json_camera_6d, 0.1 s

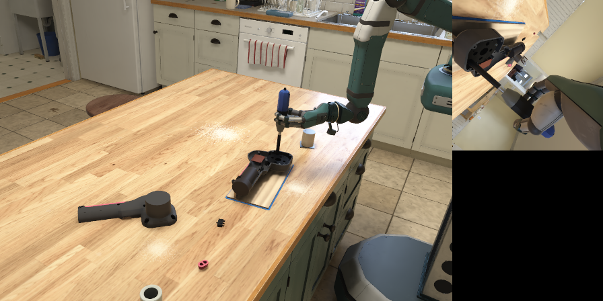R 175 -114 1224, -90 -24 37, -44 41 -80, 44, tips 15 17 124, 24 76 125, 6 76 125. Base. Camera 653, 4 -88 -47
{"arm": {"position": [0.175, -0.114, 1.224], "rotation": [-0.044, 0.881, 0.471, -0.442, 0.406, -0.800], "gripper": 0.044, "thumb": [0.015, 0.017, 0.124], "index": [0.024, 0.076, 0.125], "middle": [0.006, 0.076, 0.125]}, "base": [0.000, 0.000, 0.000]}

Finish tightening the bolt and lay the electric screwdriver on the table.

{"arm": {"position": [0.179, -0.113, 1.222], "rotation": [-0.043, 0.881, 0.471, -0.443, 0.406, -0.799], "gripper": 0.044, "thumb": [0.015, 0.017, 0.124], "index": [0.024, 0.076, 0.125], "middle": [0.006, 0.076, 0.125]}, "base": [0.000, 0.000, 0.000]}
